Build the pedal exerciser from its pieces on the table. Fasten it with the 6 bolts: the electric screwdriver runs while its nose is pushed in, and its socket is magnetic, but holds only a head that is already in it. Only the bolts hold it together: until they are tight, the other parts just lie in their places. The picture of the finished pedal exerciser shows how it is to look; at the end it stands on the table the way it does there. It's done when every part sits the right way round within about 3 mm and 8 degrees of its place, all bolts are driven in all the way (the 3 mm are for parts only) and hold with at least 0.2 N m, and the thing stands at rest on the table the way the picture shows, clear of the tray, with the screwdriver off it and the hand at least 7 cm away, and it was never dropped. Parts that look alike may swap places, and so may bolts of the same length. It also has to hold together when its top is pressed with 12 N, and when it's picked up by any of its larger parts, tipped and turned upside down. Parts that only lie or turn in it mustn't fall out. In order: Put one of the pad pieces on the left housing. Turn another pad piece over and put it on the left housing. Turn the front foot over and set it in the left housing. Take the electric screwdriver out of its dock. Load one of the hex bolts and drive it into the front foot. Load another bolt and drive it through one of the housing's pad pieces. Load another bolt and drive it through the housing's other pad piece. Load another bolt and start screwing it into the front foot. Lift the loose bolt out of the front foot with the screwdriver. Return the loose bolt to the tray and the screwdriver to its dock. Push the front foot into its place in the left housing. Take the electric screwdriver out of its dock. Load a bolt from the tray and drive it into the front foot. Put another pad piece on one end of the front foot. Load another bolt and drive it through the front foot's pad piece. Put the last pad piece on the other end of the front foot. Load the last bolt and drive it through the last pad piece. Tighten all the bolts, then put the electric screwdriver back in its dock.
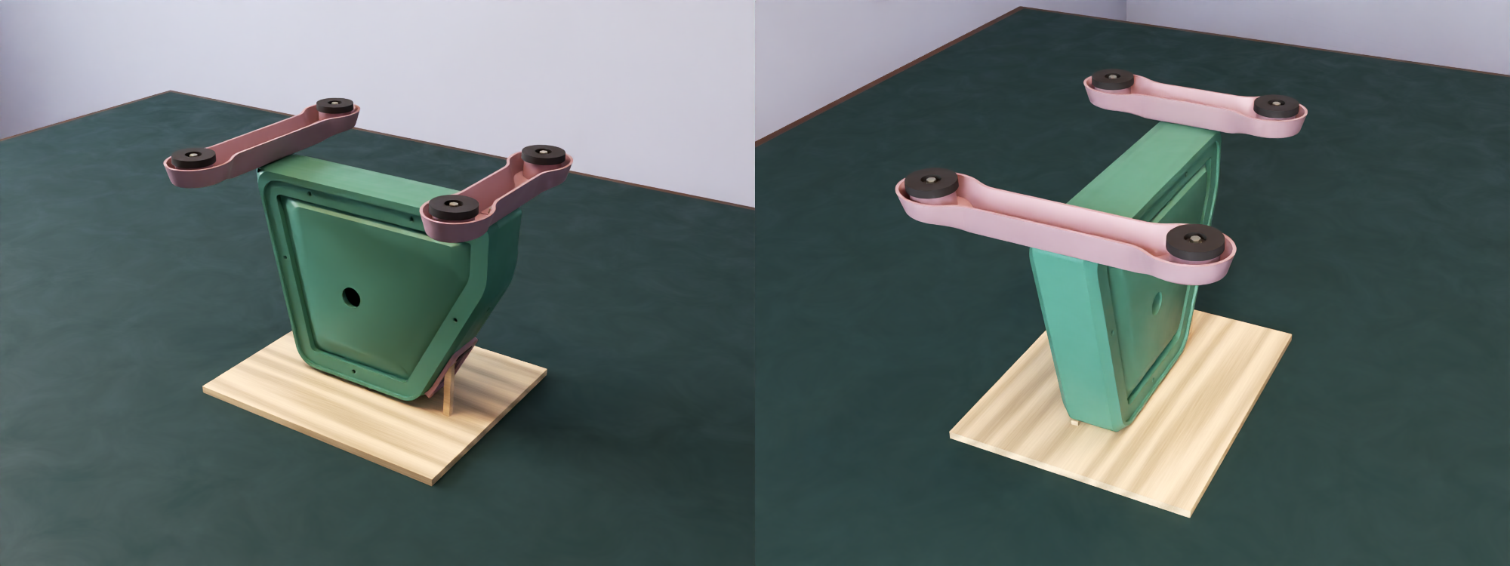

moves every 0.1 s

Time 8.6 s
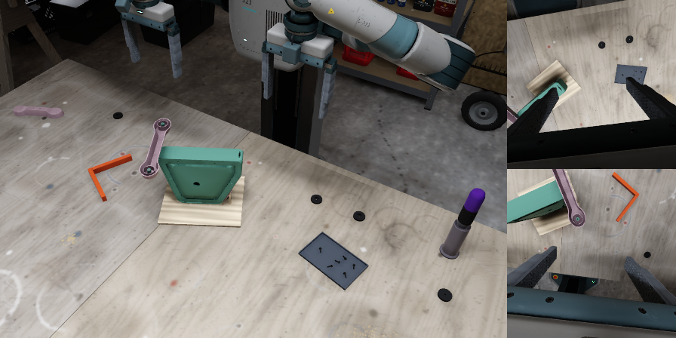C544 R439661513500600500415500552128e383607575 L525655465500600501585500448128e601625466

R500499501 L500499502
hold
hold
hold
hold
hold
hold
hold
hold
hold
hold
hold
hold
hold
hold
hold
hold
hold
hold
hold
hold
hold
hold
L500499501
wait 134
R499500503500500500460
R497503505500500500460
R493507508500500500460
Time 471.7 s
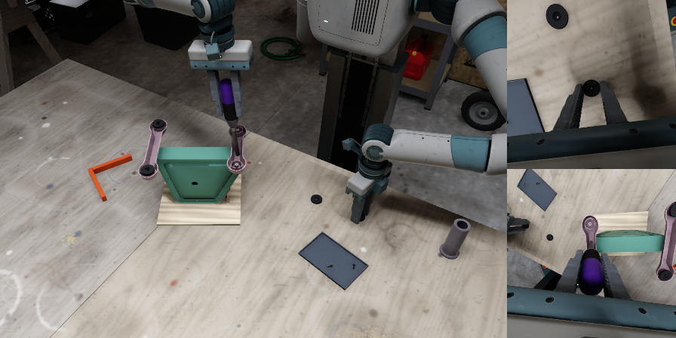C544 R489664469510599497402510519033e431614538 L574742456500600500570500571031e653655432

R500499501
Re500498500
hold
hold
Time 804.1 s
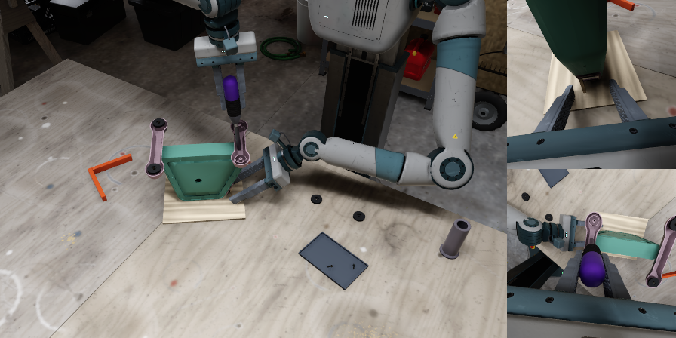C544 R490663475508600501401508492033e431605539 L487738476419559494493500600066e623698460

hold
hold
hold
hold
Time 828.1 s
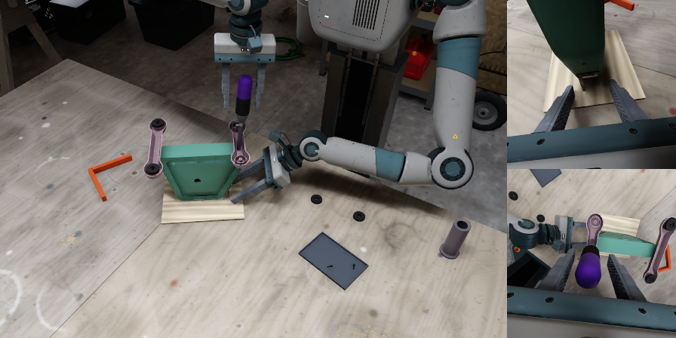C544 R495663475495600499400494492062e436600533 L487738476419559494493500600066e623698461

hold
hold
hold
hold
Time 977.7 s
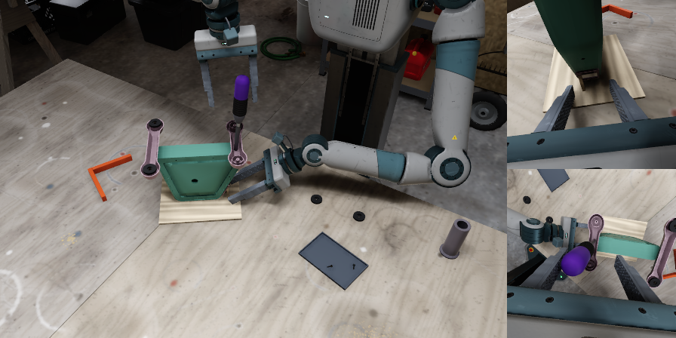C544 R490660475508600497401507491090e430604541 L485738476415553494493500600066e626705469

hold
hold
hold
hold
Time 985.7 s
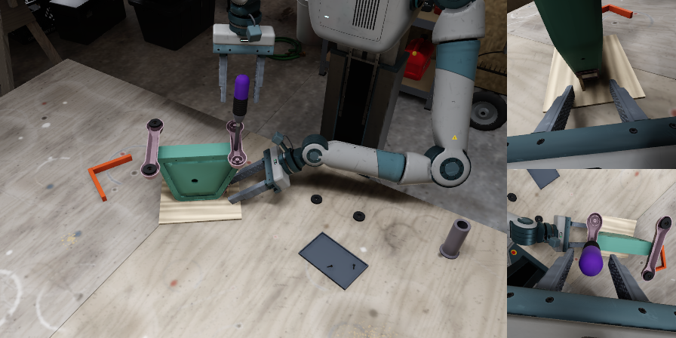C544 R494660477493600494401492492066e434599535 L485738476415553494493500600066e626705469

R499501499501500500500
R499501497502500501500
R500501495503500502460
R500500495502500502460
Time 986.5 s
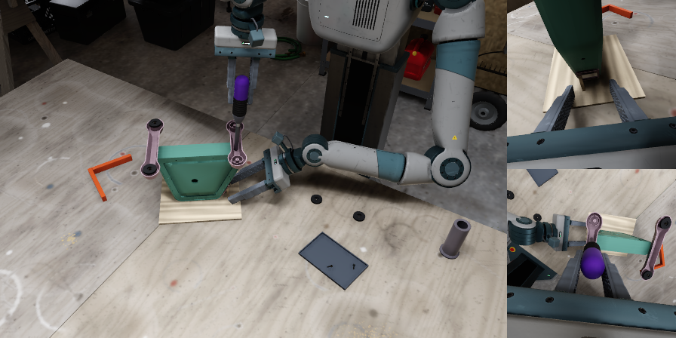C544 R494660476491600498401491492033e436599533 L485738476415553494493500600066e626705470

R499500499
hold
hold
hold
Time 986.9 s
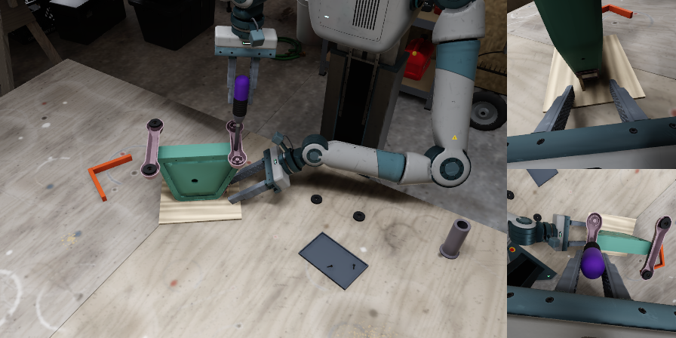C544 R494660476491600498401491492033e436599533 L485738476415553494493500600066e626705469

hold
hold
hold
hold
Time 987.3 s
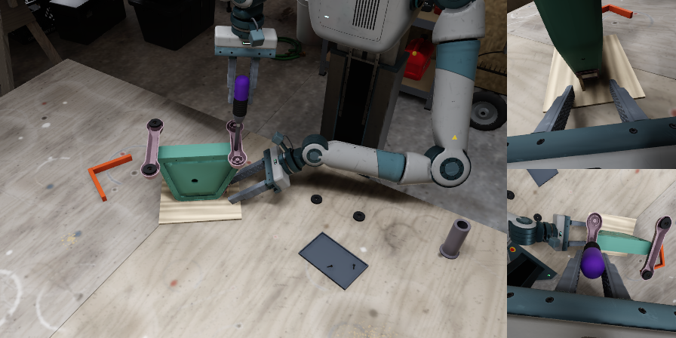C544 R494660476491600498401491492033e436599533 L485738476415553494493500600066e626705469

hold
hold
hold
hold
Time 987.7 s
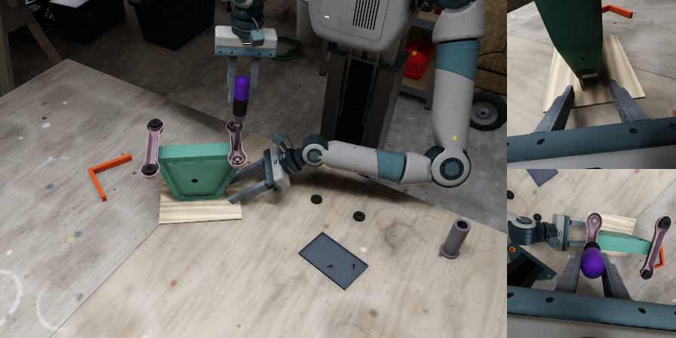C544 R494660476491600498401491492033e436599532 L485738476415553494493500600066e626705470

R498501498501500499500
R498501495506500497500
R497500492508500495500
R496501490507500496500
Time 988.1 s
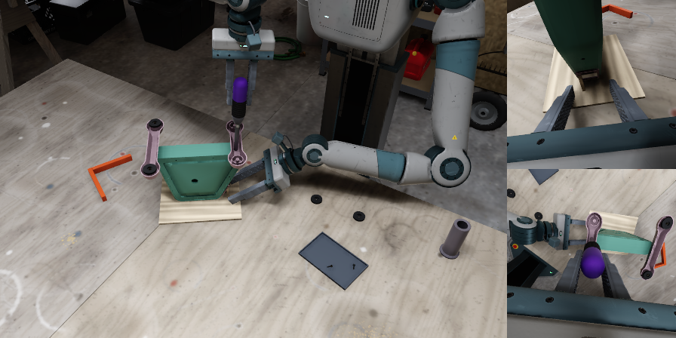C544 R493660474493600501401493492033e437599531 L485738476415553494493500600066e626705469

R496503491
R497506493e502502497
R498508495
R498510496
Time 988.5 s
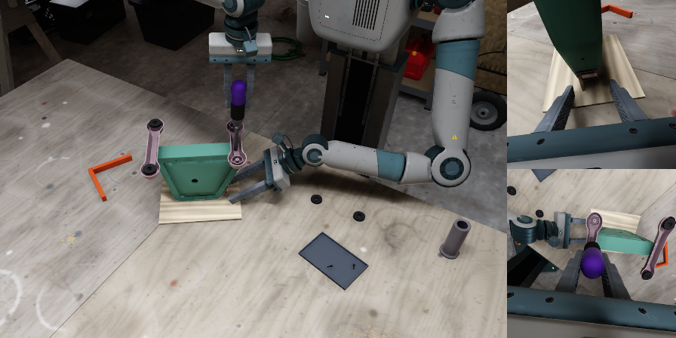C544 R493660473494600506401495491033e438600530 L485738476415553494493500600066e626705469

R499509496
hold
hold
hold
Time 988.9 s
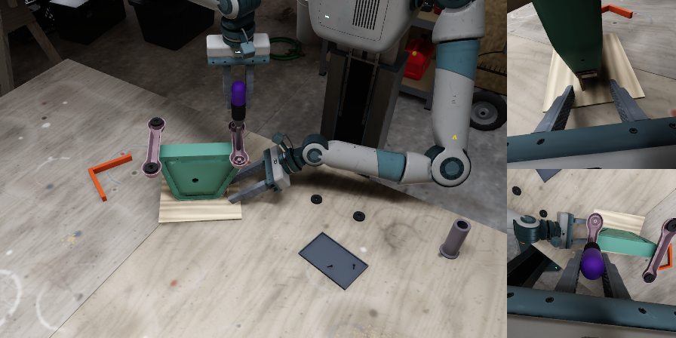C544 R493661473498600506400499490033e437601530 L485738477415553494493500600066e626705469

hold
hold
R497505496
R496500496 L505531499
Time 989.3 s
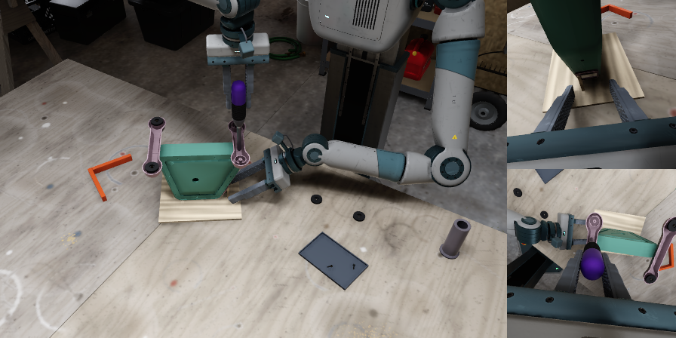C544 R493661473499600506400500491033e437601531 L485738477415553494493500600066e626705469

R497497496
R499496496
R499498496
hold
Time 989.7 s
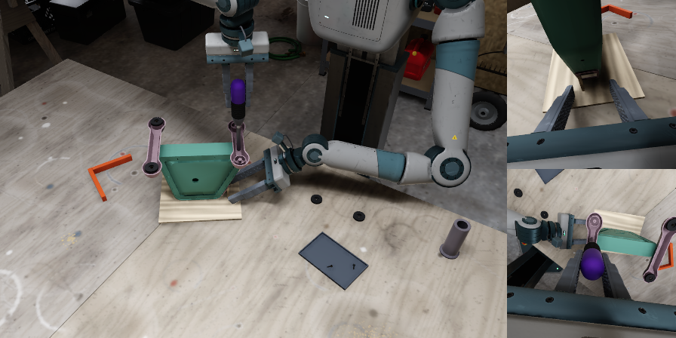C544 R493660473499600506400499492033e437600531 L485738477415553494493500600066e626705469

hold
R498499496
R498499496499500504500
hold
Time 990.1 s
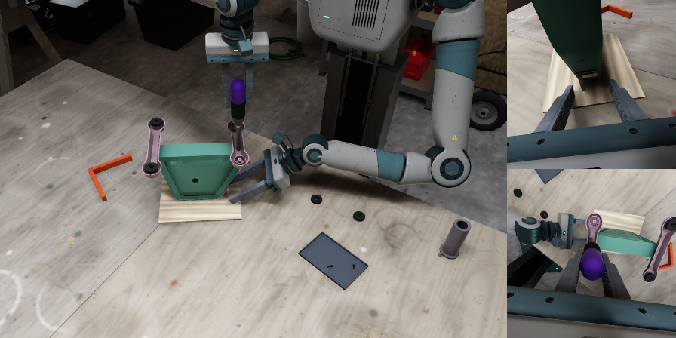C544 R493660473499600506400499492033e437600531 L485738477415553494493500600066e626705469

hold
hold
hold
hold
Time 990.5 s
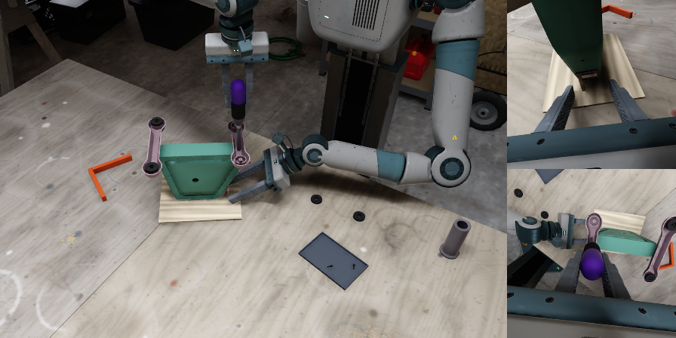C544 R493660473499600506400499492033e437600531 L485738476415553494493500600066e626705469

hold
hold
hold
hold
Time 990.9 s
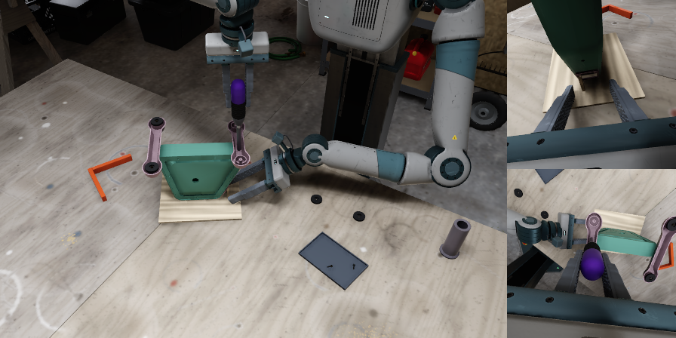C544 R493660473499600507400500492033e437600531 L485738476415553494493500600066e626705469

hold
hold
hold
hold
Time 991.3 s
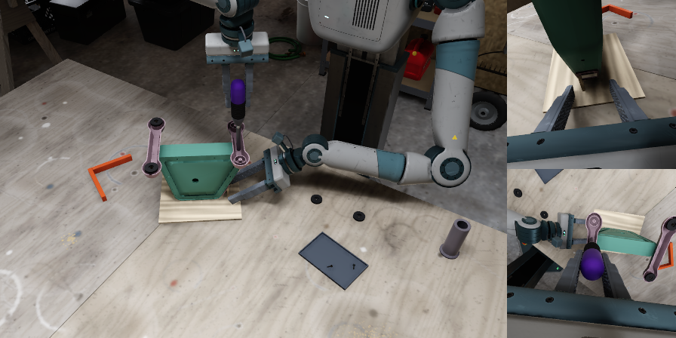C544 R493660473499600507400499492033e437600531 L485738476415553494493500600066e626705469

hold
hold
hold
hold
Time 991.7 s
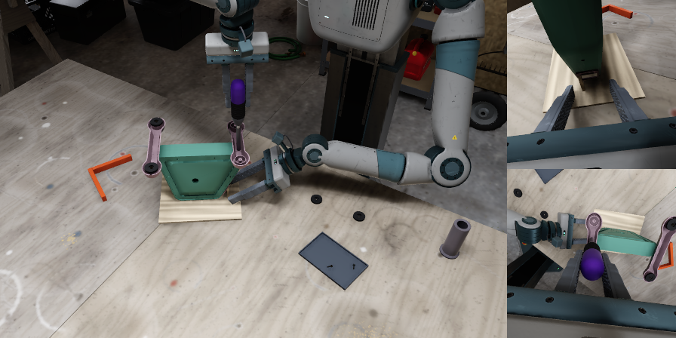C544 R493660473499600507400500492033e437600531 L485738476415553494493500600066e626705469

hold
hold
hold
hold
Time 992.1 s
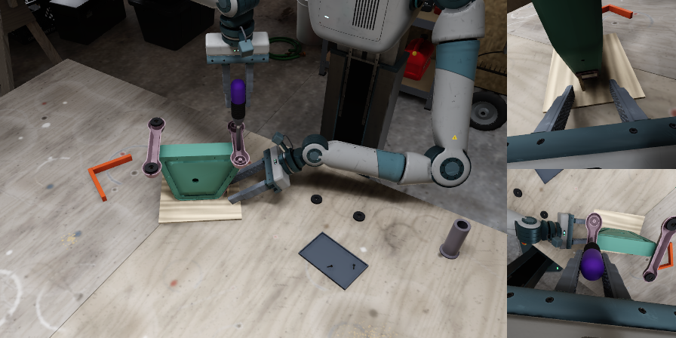C544 R493660473499600507400499492033e437600530 L485738476415553494493500600066e626705469

hold
hold
R497500498496500501500
R494500499493500495500
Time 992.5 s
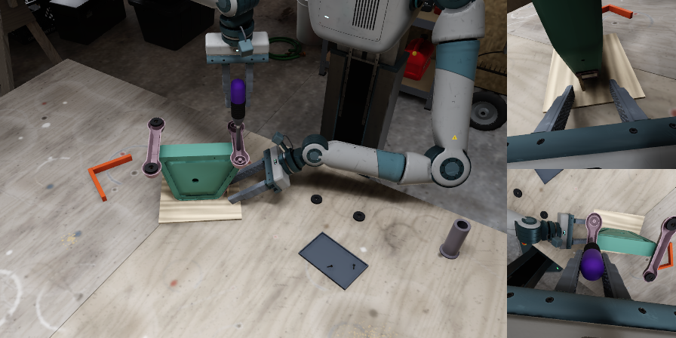C544 R492660473499600506400499492033e437600531 L485738476415553494493500600066e626705469

R490501501491500492500
R487502504492500492500
R490505504
R494508503497500497500
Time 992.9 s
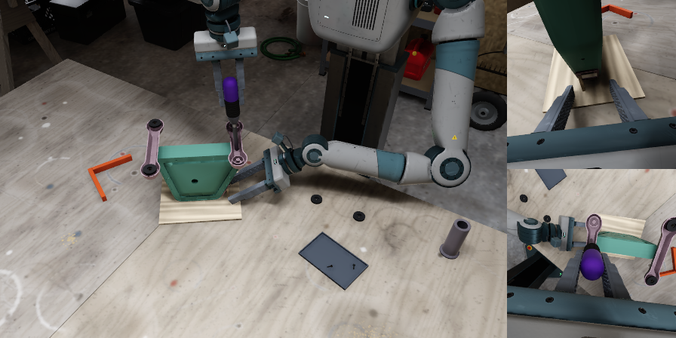C544 R489660474506600499401506492033e432603538 L485738476415553494493500600066e626705469

R497510501
R498510499
R498509499
hold
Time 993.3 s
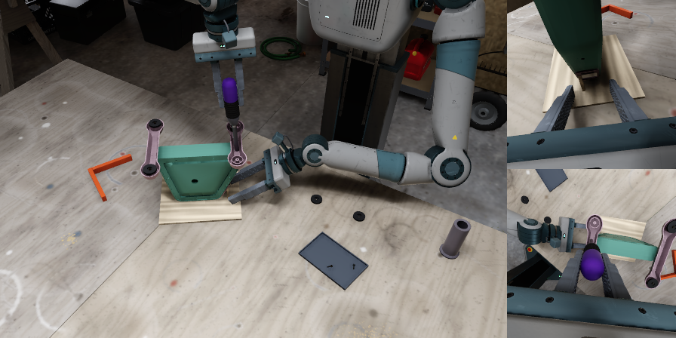C544 R489661474507600497401507491033e430605540 L485738476415553494493500600066e626705469

hold
hold
hold
hold
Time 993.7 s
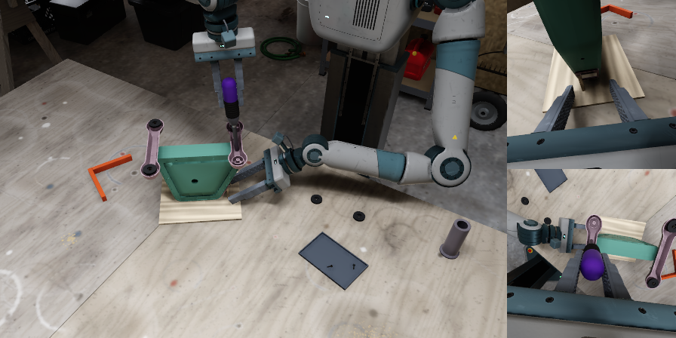C544 R489661474507600497401507492033e430605541 L485738476415553494493500600066e626705469

R498505499
R498500499
R497497500
R497496500
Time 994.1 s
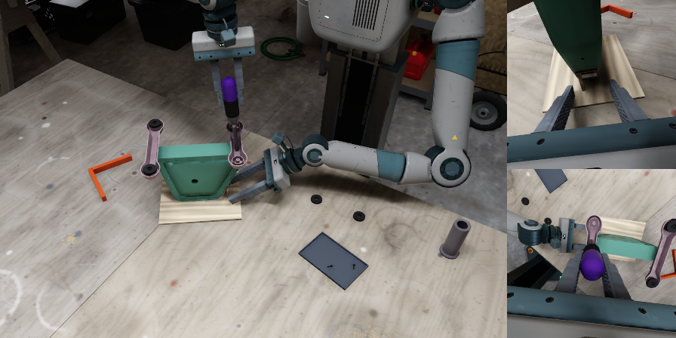C544 R489660474507600497401507492033e430605541 L485738476415553494493500600066e626705469

R497498500
hold
hold
hold
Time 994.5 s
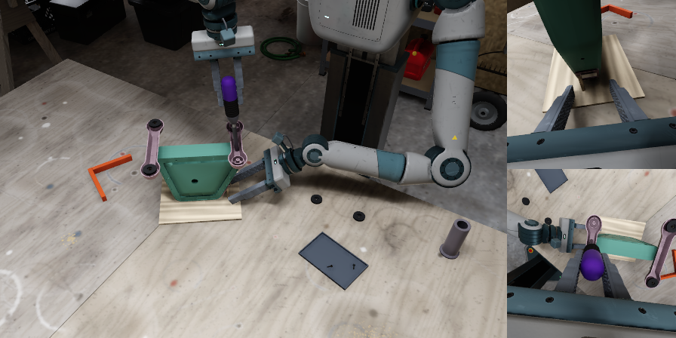C544 R489660474508600497401507492033e430604541 L485738476415553494493500600066e626705469

hold
hold
hold
hold
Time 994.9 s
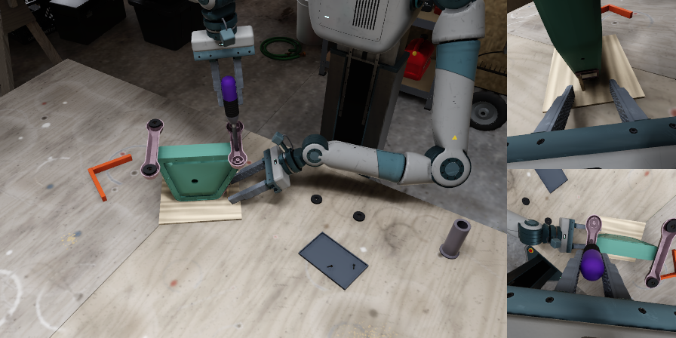C544 R489660474508600497401507492033e430604541 L485738476415553494493500600066e626705469

hold
hold
hold
hold
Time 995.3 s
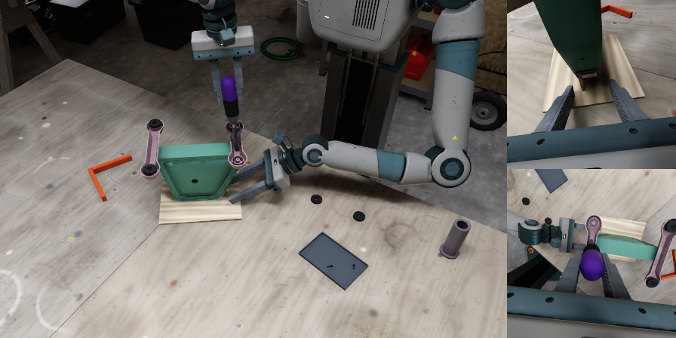C544 R489660474508600497401507492033e430604541 L485738476415553494493500600066e626705469

hold
hold
hold
hold
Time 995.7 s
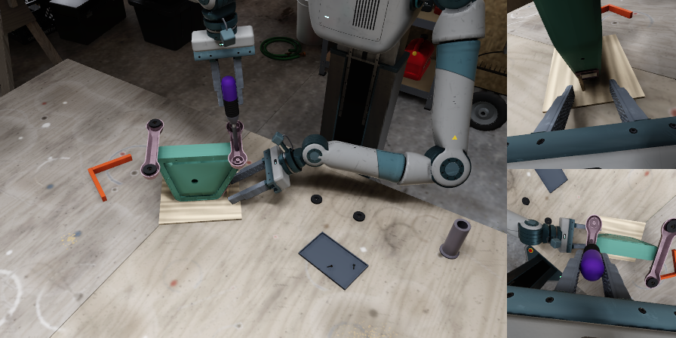C544 R489660474508600497401507492033e430604541 L485738476415553494493500600066e626705469

hold
hold
hold
hold
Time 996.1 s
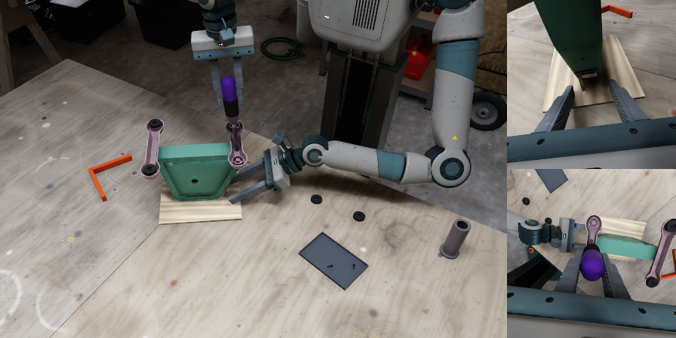C544 R489660474508600497401508492033e430604541 L485738476415553494493500600066e626705469

hold
hold
hold
hold
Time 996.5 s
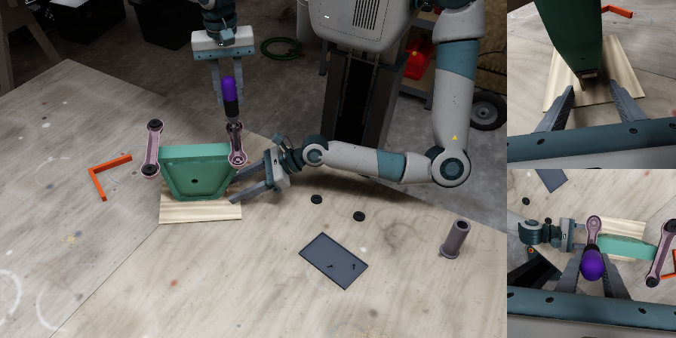C544 R489660474508600497401508492033e430604541 L485738476415553494493500600066e626705469

hold
hold
hold
R498500501500500502500
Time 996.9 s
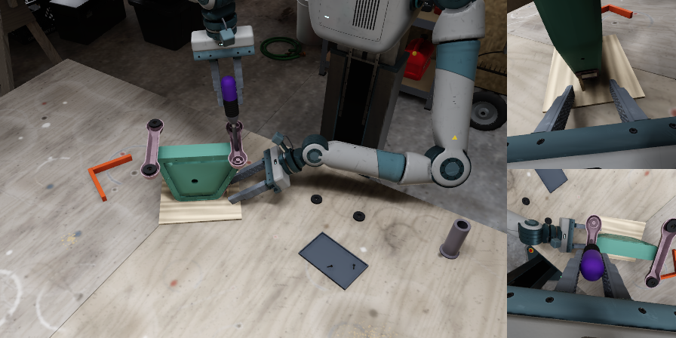C544 R489660474508600497401507492033e430604541 L485738476415553494493500600066e626705469

R499501502499500502500
R499502502
R499503502
R499505501501500502500
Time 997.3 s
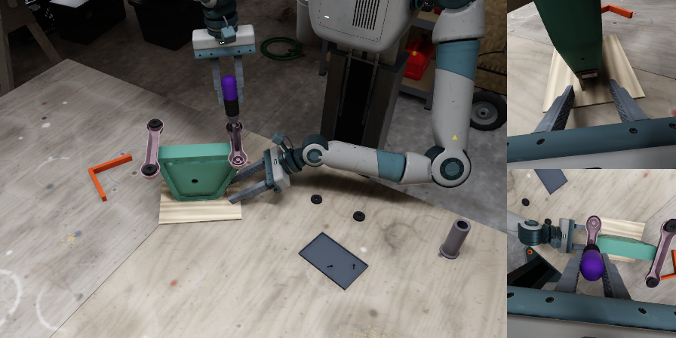C544 R489660475507600495401507492033e429604542 L485738476415553494493500600066e626705469

R499508501
R499509500
R499509500
hold
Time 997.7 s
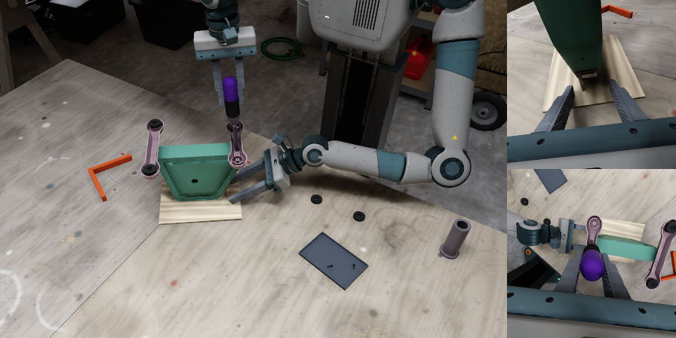C544 R489661475506600494401506491033e429605542 L485738476415553494493500600066e626705469

hold
hold
hold
hold
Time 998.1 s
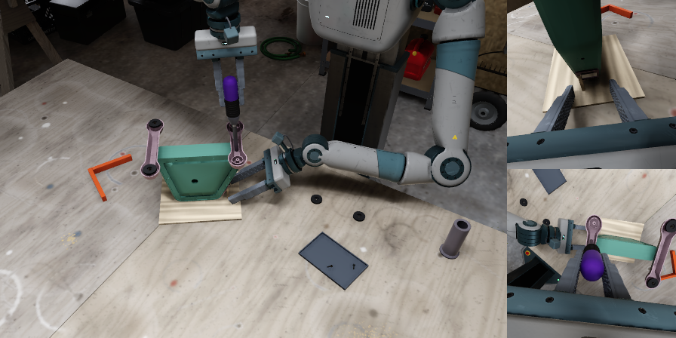C544 R489661475506600494400505492033e429605542 L485738476415553494493500600066e626705469

R497506499
R497502499
R497499499
R496497500
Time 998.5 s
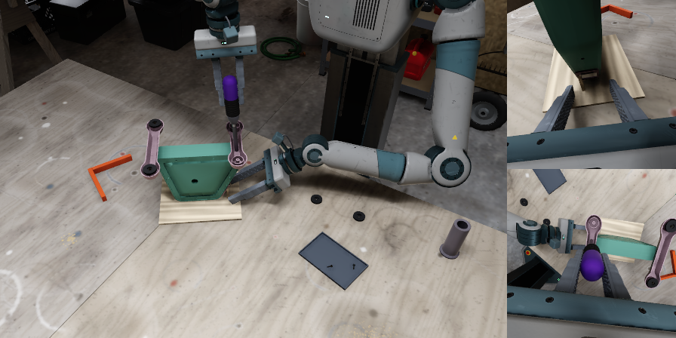C544 R489660475506600494401505492033e429605542 L485738476415553494493500600066e626705469

hold
R497500500
hold
hold
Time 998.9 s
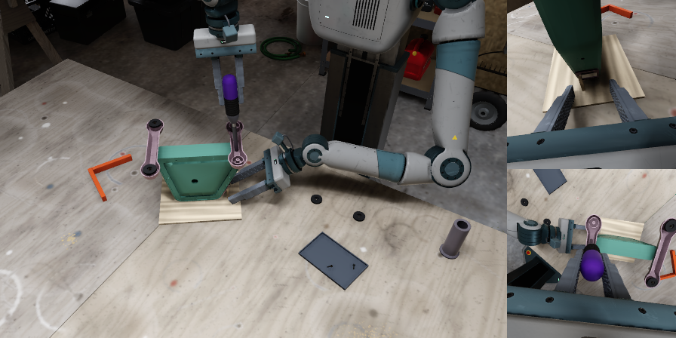C544 R489660475506600494401506492033e429604542 L485738476415553494493500600066e626705469

hold
hold
hold
hold
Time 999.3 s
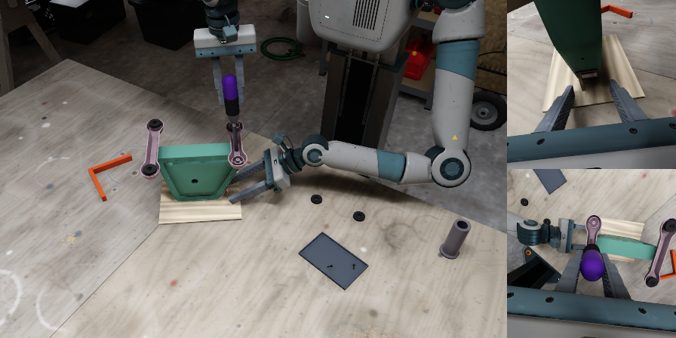C544 R489660475506600494401506492033e429604542 L485738476415553494493500600066e626705469

hold
hold
hold
hold
